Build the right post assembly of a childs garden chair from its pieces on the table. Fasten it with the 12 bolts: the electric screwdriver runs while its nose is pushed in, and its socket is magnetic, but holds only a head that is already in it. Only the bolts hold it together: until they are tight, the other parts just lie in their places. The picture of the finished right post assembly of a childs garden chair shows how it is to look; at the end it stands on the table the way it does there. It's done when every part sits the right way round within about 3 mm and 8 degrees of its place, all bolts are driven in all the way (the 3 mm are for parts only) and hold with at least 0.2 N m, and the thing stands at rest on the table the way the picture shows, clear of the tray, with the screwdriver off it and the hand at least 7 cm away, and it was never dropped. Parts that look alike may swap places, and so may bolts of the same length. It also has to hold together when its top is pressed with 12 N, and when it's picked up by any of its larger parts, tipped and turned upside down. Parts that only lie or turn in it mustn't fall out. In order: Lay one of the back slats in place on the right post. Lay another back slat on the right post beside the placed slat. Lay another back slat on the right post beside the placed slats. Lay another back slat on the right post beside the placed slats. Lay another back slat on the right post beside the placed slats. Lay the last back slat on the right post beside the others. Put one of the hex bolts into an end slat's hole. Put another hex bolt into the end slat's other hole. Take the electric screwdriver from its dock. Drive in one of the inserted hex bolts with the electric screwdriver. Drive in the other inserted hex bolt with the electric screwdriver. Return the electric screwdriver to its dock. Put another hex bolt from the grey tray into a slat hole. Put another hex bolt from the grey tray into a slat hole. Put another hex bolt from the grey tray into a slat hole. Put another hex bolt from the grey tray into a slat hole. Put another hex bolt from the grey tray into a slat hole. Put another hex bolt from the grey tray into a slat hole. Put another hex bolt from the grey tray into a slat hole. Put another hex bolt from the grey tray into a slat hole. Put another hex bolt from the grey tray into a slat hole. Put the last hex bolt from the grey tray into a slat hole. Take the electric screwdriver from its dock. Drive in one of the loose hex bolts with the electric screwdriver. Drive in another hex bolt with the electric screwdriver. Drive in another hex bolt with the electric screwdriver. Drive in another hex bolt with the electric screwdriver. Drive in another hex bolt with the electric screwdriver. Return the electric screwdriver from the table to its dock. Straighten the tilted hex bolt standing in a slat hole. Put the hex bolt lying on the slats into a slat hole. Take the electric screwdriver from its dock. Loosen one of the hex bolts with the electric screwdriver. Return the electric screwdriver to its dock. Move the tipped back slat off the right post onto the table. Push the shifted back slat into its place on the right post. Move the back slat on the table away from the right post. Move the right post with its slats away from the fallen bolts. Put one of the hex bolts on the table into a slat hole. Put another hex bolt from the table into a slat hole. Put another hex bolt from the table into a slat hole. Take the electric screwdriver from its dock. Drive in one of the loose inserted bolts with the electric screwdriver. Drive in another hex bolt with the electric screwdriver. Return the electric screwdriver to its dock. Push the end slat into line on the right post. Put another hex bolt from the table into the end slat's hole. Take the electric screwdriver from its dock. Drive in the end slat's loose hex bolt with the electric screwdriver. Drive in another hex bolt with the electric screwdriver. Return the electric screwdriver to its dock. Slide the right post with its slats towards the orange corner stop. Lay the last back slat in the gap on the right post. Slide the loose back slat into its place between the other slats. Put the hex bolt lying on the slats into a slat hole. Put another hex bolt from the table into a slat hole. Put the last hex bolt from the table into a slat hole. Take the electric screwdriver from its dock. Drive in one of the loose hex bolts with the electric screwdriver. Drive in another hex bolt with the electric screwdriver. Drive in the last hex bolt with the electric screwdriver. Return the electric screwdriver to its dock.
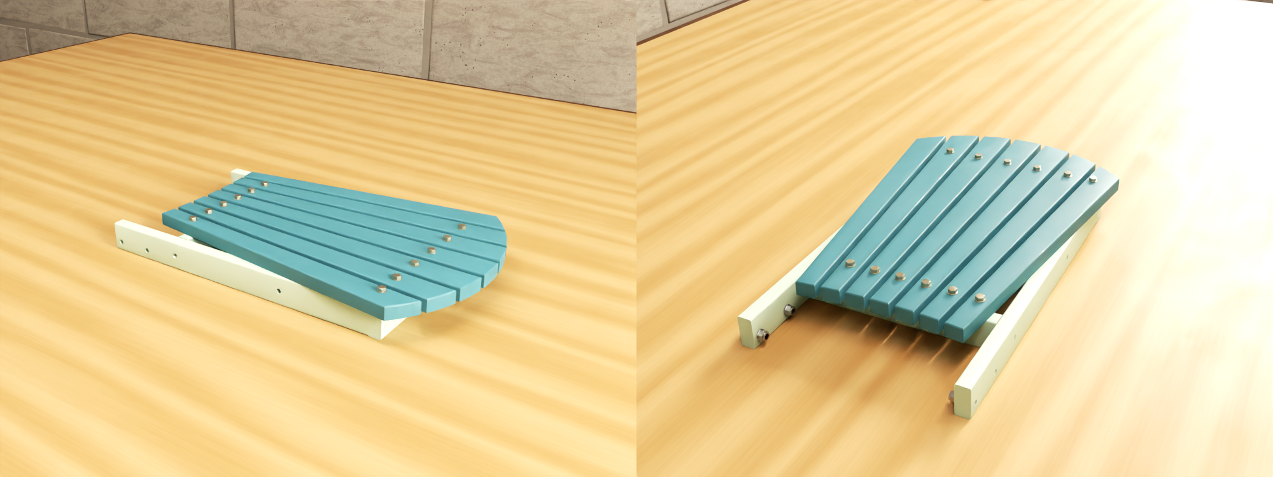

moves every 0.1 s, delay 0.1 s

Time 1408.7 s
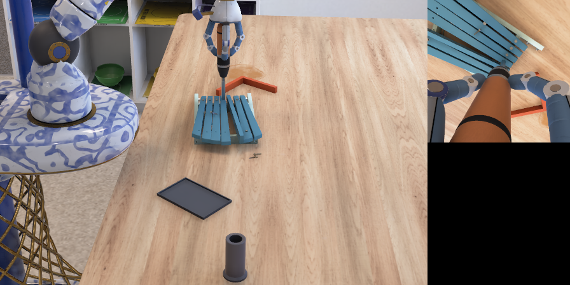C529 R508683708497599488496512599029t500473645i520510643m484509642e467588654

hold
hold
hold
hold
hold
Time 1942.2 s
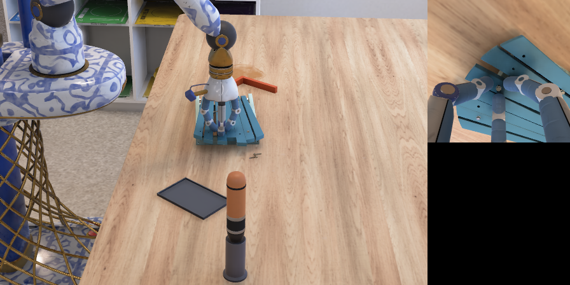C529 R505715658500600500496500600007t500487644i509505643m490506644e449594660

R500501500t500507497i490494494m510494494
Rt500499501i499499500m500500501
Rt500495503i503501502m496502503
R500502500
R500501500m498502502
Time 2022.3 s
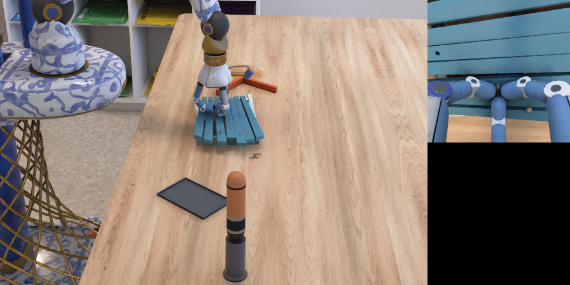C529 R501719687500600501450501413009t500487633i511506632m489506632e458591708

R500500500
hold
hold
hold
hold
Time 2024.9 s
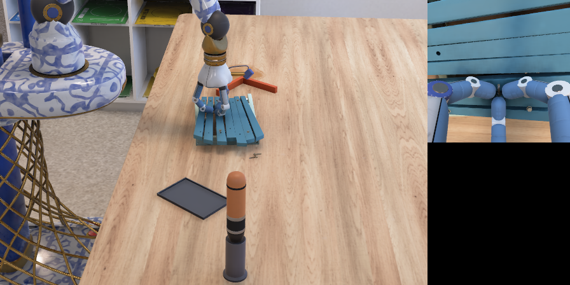C529 R501719687500600501450501413010t500487633i512507632m489506632e457590708

R499501500
Rt500501500i499499500m501500500
Rt500505500i496498500m504498500
R500500500
Rt500505500i496498500m504498500
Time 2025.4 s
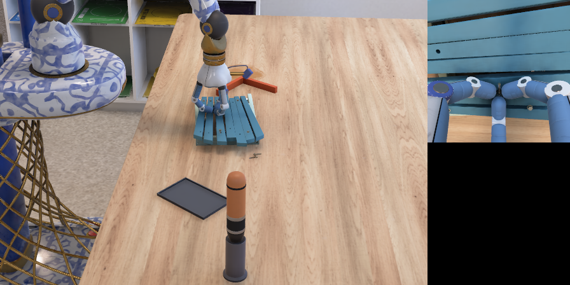C529 R501719687501600500450500413007t500489633i510506632m490506632e457590709

Rt500505500i496497500m504498500
Ri496497500m504498500
Rt500501498i498499498m502499498
Rt500503496i496497495m504497495
Rt500505495i493496493m507496493
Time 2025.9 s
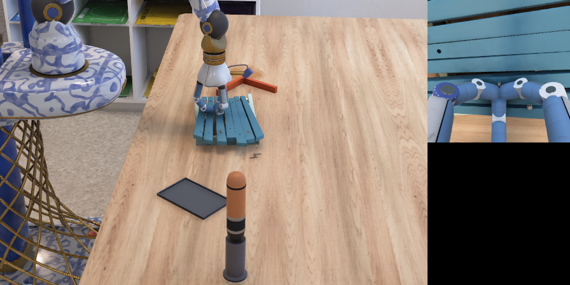C529 R501718687501600500450500413001t500492633i508505633m493504633e457590709

Ri494496495m507496495
Rt500505497
hold
R500499500m506496496
R500497499
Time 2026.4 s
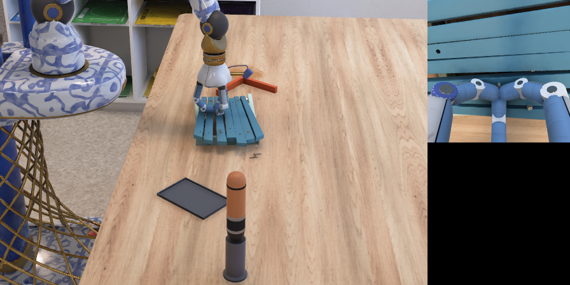C529 R501719687500600500450500413001t500492633i508505633m493504633e457590709

R500495499
R500493499
R500492500
R500491500
R500494500
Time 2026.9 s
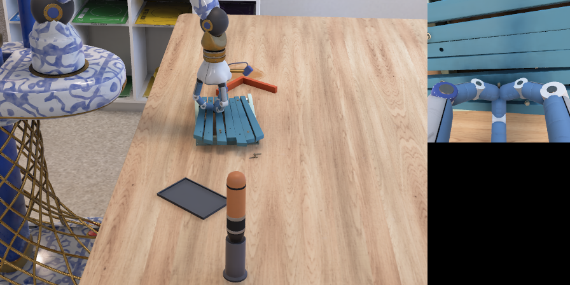C529 R501716687501600500450501413001t500492633i508505633m493504633e456589709

hold
R500499500
hold
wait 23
Rm505496496
hold
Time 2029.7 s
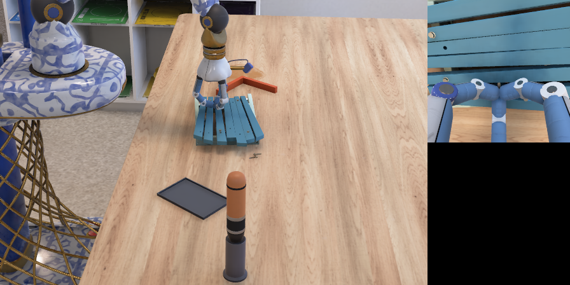C529 R501714687500600500450500413001t500492633i508505633m493504633e455588709

hold
Rt500505496
Rm505497496
hold
hold
hold
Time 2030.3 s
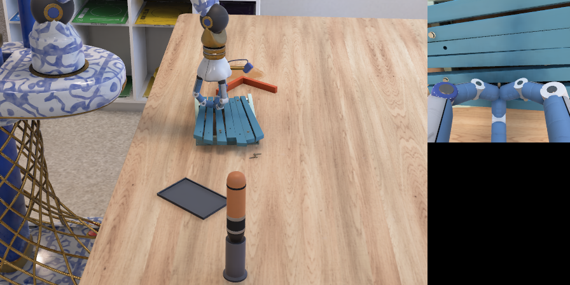C529 R501714687500600500450500413001t500492633i508505633m493504633e455588709

hold
hold
hold
hold
Ri493497495
hold
hold
hold
Ri494496495
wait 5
R500497500
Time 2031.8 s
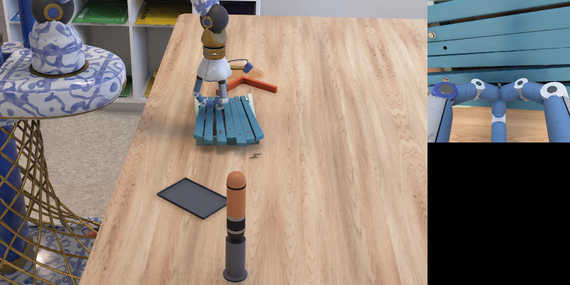C529 R501714687500600500450500413001t500492632i507505633m493504633e455588709

R500494500
R500492500
R500493500
R500495500
R500497500
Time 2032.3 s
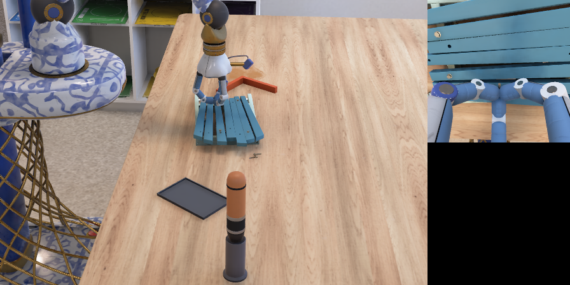C529 R501711687501600500450500413001t500492632i507505633m493504633e453586709

hold
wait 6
Rm505497497
hold
hold
hold
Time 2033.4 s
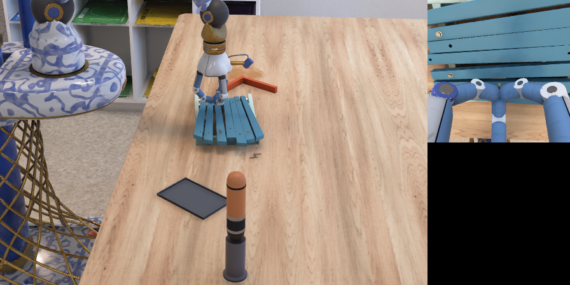C529 R501711687500600500450500413001t500493632i507505632m493504633e453586709

hold
hold
hold
hold
hold
hold
hold
hold
hold
hold
hold
hold
Rm506497496
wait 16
Rt500504497
hold
hold
hold
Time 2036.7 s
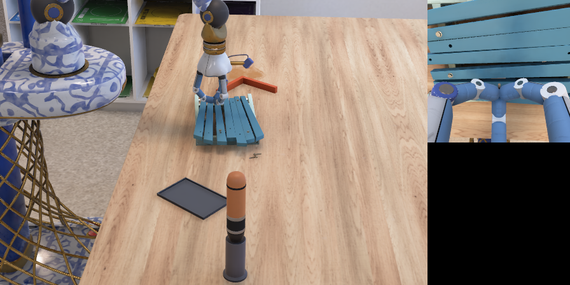C529 R501711687500600500450500413001t500492632i507505632m493504633e453586709

hold
R500499500
R501493500m505497496
R503487500500499500500
R508487501499492500500
R513490503499484501500
R515495504498475501500m505497497
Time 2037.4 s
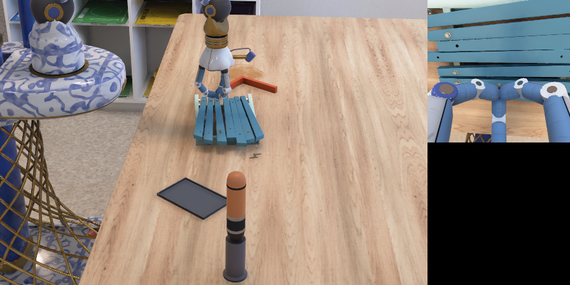C529 R504706688500600499460499408001t500492632i507505632m493504633e452585710

R513498503497468501500
R512499502497465500500
R512500502497465501500
R512500502497466501500
R511501503497465502500
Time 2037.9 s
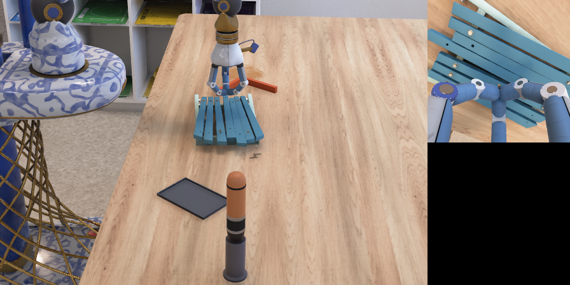C529 R510706689500600495513495401001t500492632i507505632m493504633e453586709

R511501503497465502500
R511502502497466502500
R512502503497466503500t500504498
R512503503497466503500
R511503502497466503500
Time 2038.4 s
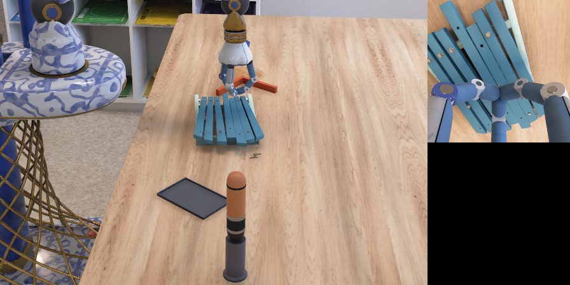C529 R516706691501599489569492428001t500493633i507505632m493504633e456588707

R511504502497467504500m505497496
R513508503498476503500
R515513504499488501500
R513516503
R508516502
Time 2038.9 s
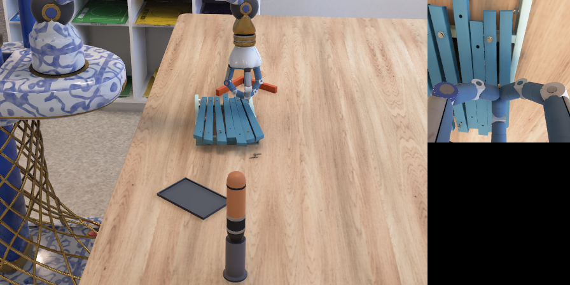C529 R523712693502599486593493463001t500493633i507505632m493505633e462595706

R503510501
R501503500
hold
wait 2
Ri495496496
hold
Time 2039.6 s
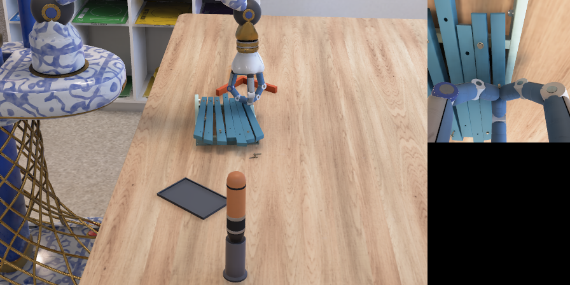C529 R524715693502599486592493462001t500493633i507505632m493505633e463597706

hold
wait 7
R499500500
R497503500500499501500
R494506500500498501500
R494507500
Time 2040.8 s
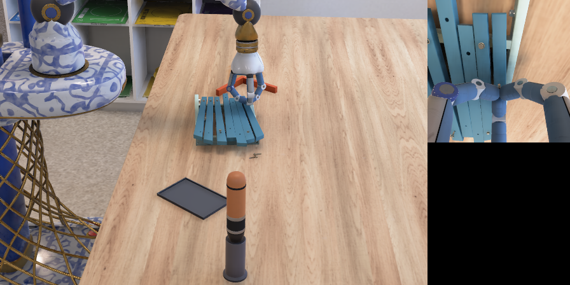C529 R524715693502599486593493463001t500493633i507505633m493505633e463597706

R495505500
R497503500
hold
R500501500i495497496
Rt500503498i496497497m504498497
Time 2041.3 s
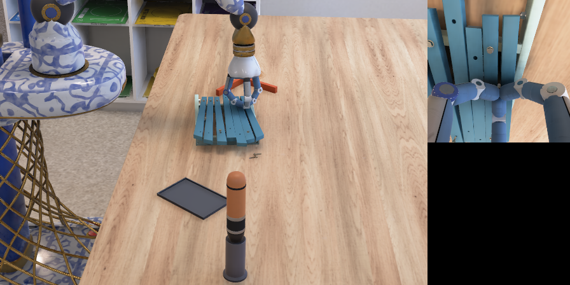C529 R522717693501599486593494464001t500493633i508505633m493505633e463597706

Rt500501499i498499499m502499499
Rt500499500i501500500m499500500
Ri501501500m499501500
Rt500498500i502501500m498501500
Rt500494500i505503500m495503500
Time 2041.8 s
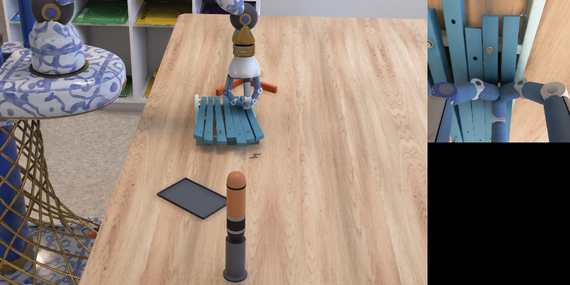C529 R522718693501599486593494464002t500492633i508505633m492505633e463597706

Ri504502500m496502499
hold
hold
hold
hold
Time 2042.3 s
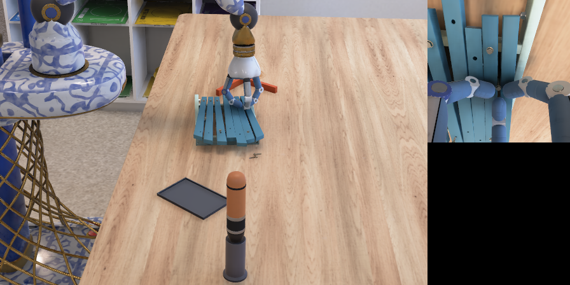C529 R522718693501599486593494464012t500486633i512507633m488507632e463597706

R500500500507500501500
R500500500514500501500
R500499499512500501500
hold
hold
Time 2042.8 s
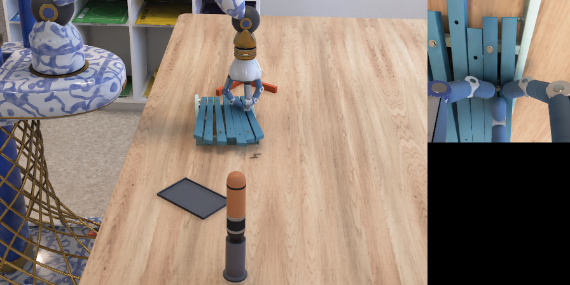C529 R522718693499600499593500464012t500486633i512507633m488507632e464597697

hold
hold
hold
R500500500
R500501499
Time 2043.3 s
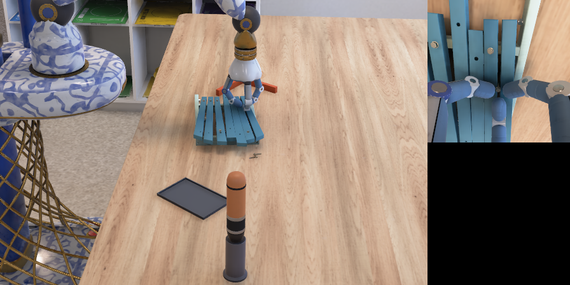C529 R522718694499600500593501464012t500486633i512507633m488507632e464597697

hold
R500501500
R500501500
R500501500
hold
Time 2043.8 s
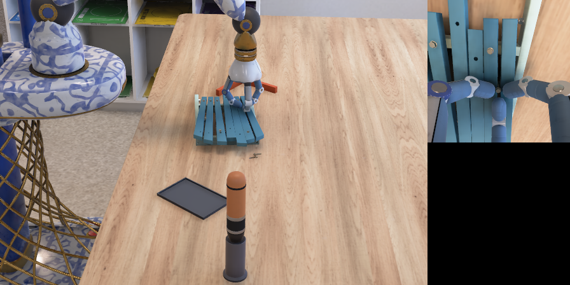C529 R522718693499600500593501464012t500486633i512507633m488507632e464598697

R500501500
hold
hold
hold
hold
hold
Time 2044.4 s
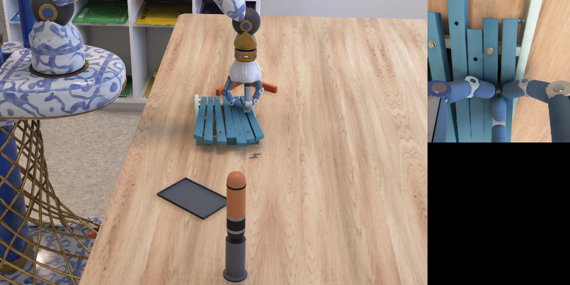C529 R522719693499600500593501464012t500486633i512507633m488507632e464598697

hold
hold
hold
hold
hold
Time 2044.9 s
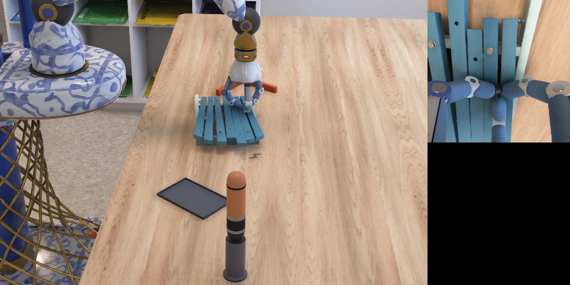C529 R522719693499600500593501464012t500486633i512507633m488507632e464598697

hold
hold
hold
hold
Rt500500499
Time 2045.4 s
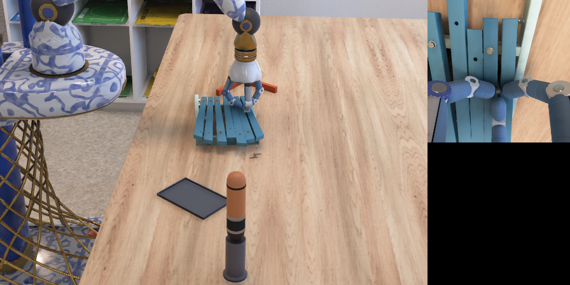C529 R522719693499600500593501464012t500486633i512507633m488507632e464598697

hold
hold
Rt500500501
Rt500500501
hold
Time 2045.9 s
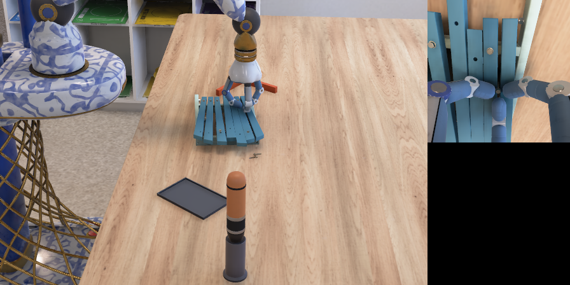C529 R522719693499600500593501464012t500486632i512507633m488507632e464598697

hold
hold
hold
hold
R500499500501500500500
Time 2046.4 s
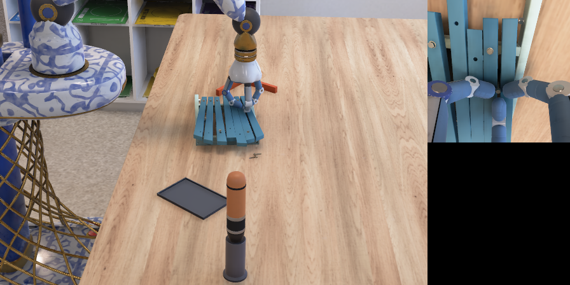C529 R522719693499600500593501464012t500486633i512507633m488507632e464598697

R500499500501499499500
R500499500501490499500
R500499500500477500500
R500500500500469501500
R500500500500467500500
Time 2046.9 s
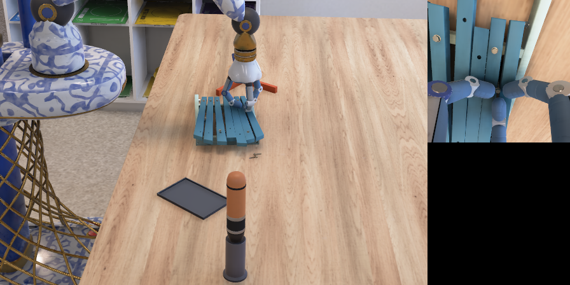C529 R522718694500600501599500485012t500486633i512507633m488507632e464598694

R500500500500489500500
R500499500500520500500
R500500500500541500500
R500500500500547500500
R500500500500547500500
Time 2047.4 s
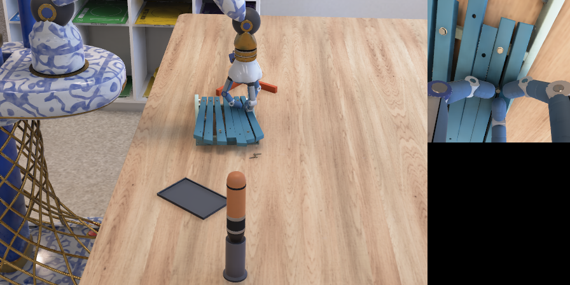C529 R522718693500600501594501467012t500486633i512507633m488507632e464598697

R500500500500545500500
R500499500500518500500
R500500500500481500500
R500500500500465500500
R500500499500471500500
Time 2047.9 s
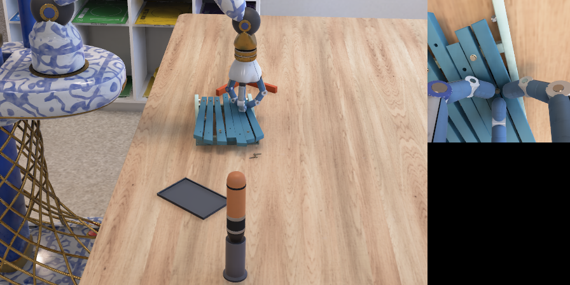C529 R522718694500600501579501439012t500486633i512507633m488507632e464598699

R500498500500484499500
R500496500500494500500
R500494500
R500492500500500500500
R499490500
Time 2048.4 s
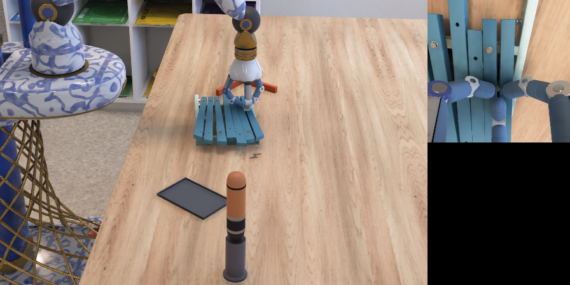C529 R522717693500600501593501463012t500486633i512507633m488507632e463597697

R499490500
R500492500
hold
hold
hold
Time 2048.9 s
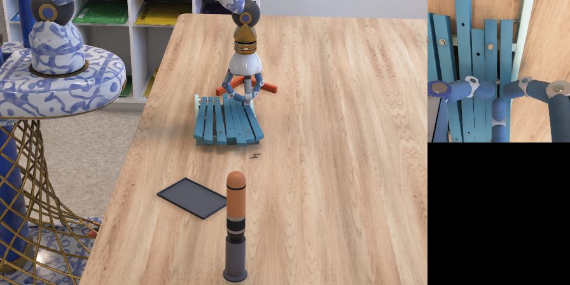C529 R522713693500600501593500463012t500486633i512507633m488507632e462595697

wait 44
R500498500
R500491500
R498484499500498500500
R493479497500491500500
R487479494500483500500
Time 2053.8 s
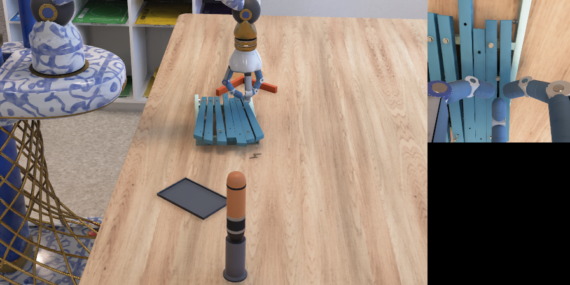C529 R522710693500600501593500464012t500486633i512507633m488507632e460593696

R483481490500473500500
R480485488500466500500
R479488488500463501500
R478488489500462501500
R478488489500462501500
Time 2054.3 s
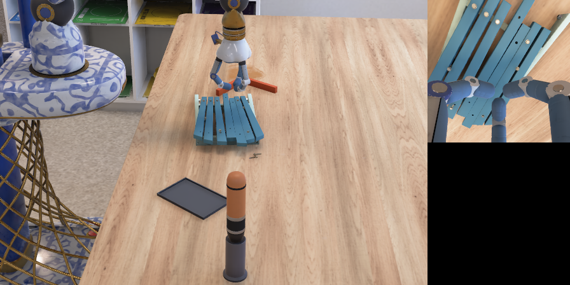C529 R513701688500600501599500512012t500486633i512507633m488507632e452584690

R478489489500463500500
R479490489500464500500
R480490489500466501500
R483491491500471501500
R488494494500478501500
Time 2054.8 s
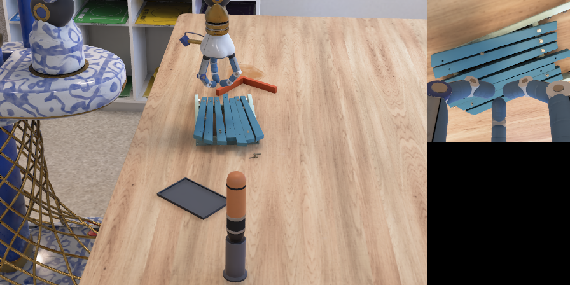C529 R501695682500600500567500574012t500486633i512507633m488507632e440577682

R493497497500488500500
R498499499
hold
hold
hold
hold
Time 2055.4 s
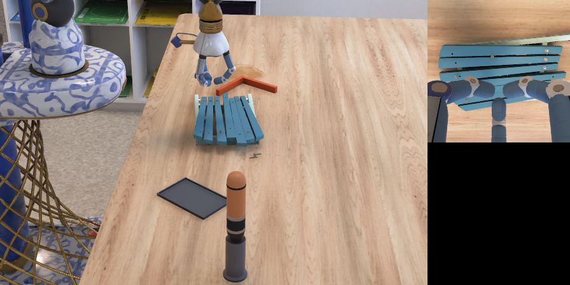C529 R499694680500600500555500583012t500486633i512507633m488507632e438576681

Rt500498501i501501501m499501501
Rt500487509i511506509m489506509
Rt500464517i532518517m468518517
Rt500444513i546526514m453527514
Rt500448504i544525505m456525505
Ri528516498m472516498
Rt500487496i515509496m485509496
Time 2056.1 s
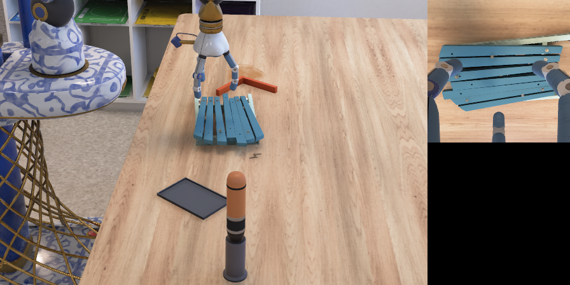C529 R499694680500600500555500583127t500426649i561535650m439535650e439576681

Rt500496498i507504498
Rt500498499
Rt500499500
hold
hold
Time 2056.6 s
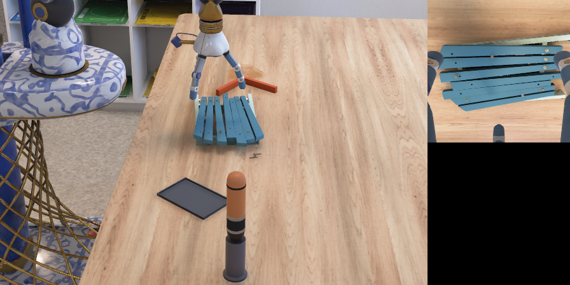C529 R499694680500600500555500583142t500418646i571541647m429541646e439576681

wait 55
R498501496t500506500i496498500m505497500
R494505490
R489509482t500509500i492496500m508495500
R486512476t500507500i492495500m504497500
R484514472t500507500i491495500m504497500
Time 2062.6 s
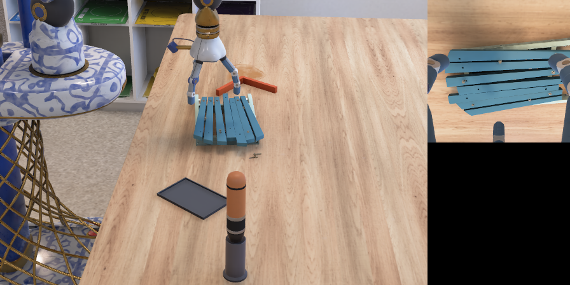C529 R495697674500600500555500583128t500428647i562536647m438536647e438577678

R482517469t500506500i497498499m504498500
R481517469t500500499i498498500m504498500
R483515470499500500500t500500499i499499500m503498500
R485514474t500501500m502499500
R488514479t500504501i493496501m507496501
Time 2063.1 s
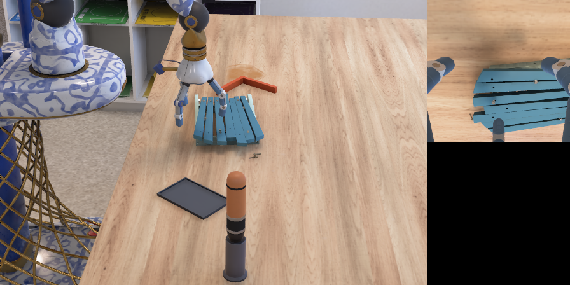C529 R488705659500600500555500583119t500432646i558533647m442533647e438579671

R491515484t500512502i483491501m517490501
R494516490t500517501i477487500m523487500
R497514495t500497499i506504499m494504499
R499512498t500491499m486508499
R500508500
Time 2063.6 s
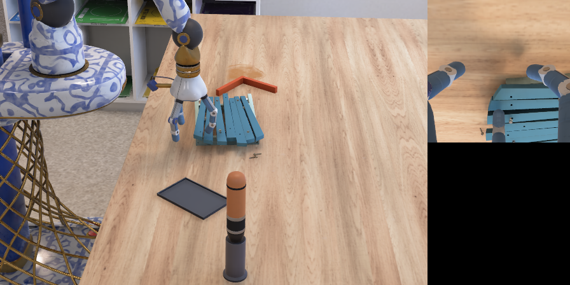C529 R485712653500600500555500583095t500440647i546527648m453527648e440583665

hold
hold
hold
R500500500
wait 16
R500501500
R500502500
